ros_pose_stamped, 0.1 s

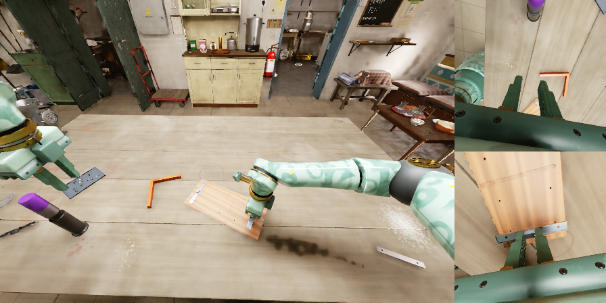R 417 -90 815, 0 0 -100, 91 -41 0, 17. L 381 401 1033, 0 -1 -100, 100 1 0, 28. Base. Camera 166 2 1337, 73 2 -68, 3 -100 0
right_pose: {position: {x: 0.4171, y: -0.0896, z: 0.8146}, orientation: {x: -0.841, y: -0.542, z: -0.001, w: 0.001}}
right_gripper: {position: 0.0167}
left_pose: {position: {x: 0.3812, y: 0.4012, z: 1.0330}, orientation: {x: 0.705, y: 0.709, z: -0.002, w: 0.002}}
left_gripper: {position: 0.0277}
base: {forward: 0.0000, left: 0.0000, turn_left: 0.000}

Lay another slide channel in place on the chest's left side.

right_pose: {position: {x: 0.4176, y: -0.0914, z: 0.8054}, orientation: {x: -0.841, y: -0.542, z: -0.001, w: 0.000}}
right_gripper: {position: 0.0000}
base: {forward: 0.0002, left: -0.0001, turn_left: 0.000}
